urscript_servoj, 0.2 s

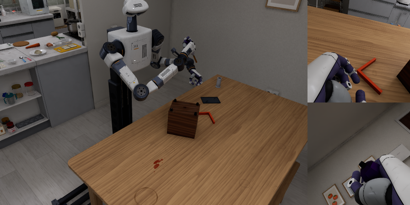R joints 51 -2 -63 97 155 -21 -26, 332 264 537, -72 66 21, 64 52 56, 0, tips 35 65 102, 20 37 68, 6 36 68, -9 31 65, -21 30 63. L joints -27 25 29 126 64 -58 28, 404 320 178, 26 -69 -68, -93 -37 2, 5, tips 18 -33 107, 18 -62 108, 6 -43 74, -10 -40 66, -22 -39 60. Torso joints 760. Base. Camera 1315 -1131 1065, -58 62 -53, 73 69 2
servoj([0.8869, -0.0359, -1.0954, 1.6932, 2.7015, -0.3615, -0.4500]) # right
rq_move(255) # right
set_thumb([0.035, 0.065, 0.102]) # right
set_index([0.020, 0.037, 0.068]) # right
set_middle([0.006, 0.036, 0.068]) # right
set_ring([-0.009, 0.031, 0.065]) # right
set_little([-0.021, 0.030, 0.063]) # right
servoj([-0.4766, 0.4396, 0.5085, 2.1999, 1.1210, -1.0173, 0.4973]) # left
rq_move(243) # left
set_thumb([0.018, -0.033, 0.107]) # left
set_index([0.018, -0.062, 0.108]) # left
set_middle([0.006, -0.043, 0.074]) # left
set_ring([-0.010, -0.040, 0.066]) # left
set_little([-0.022, -0.039, 0.060]) # left
set_torso([0.760])
set_base([0.000, 0.000, 0.0000])

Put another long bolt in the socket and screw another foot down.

servoj([0.8911, -0.0336, -1.0963, 1.6958, 2.7002, -0.3602, -0.4484]) # right
set_thumb([0.034, 0.069, 0.100]) # right
set_index([0.021, 0.046, 0.057]) # right
set_middle([0.005, 0.045, 0.057]) # right
set_ring([-0.010, 0.043, 0.052]) # right
set_little([-0.022, 0.039, 0.046]) # right
servoj([-0.4763, 0.3202, 0.4160, 2.3095, 0.6513, -1.0518, 0.6935]) # left
rq_move(242) # left
set_index([0.018, -0.061, 0.108]) # left
set_middle([0.006, -0.044, 0.074]) # left
set_little([-0.021, -0.039, 0.060]) # left
set_base([0.000, 0.000, -0.0001])
